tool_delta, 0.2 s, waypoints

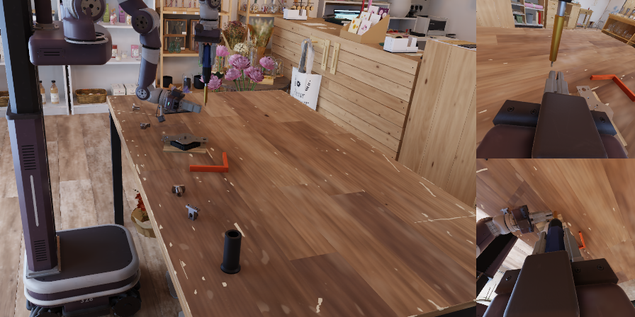R -92 359 1716, 0 100 0, 99 0 -15, 33. L -121 549 1709, 96 20 -18, -18 0 -98, 4. Base. Camera 1426, 3 40 91, 100 -7 0

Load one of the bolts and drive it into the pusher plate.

R499499495500500500490 L482536483488486505503 B500500500
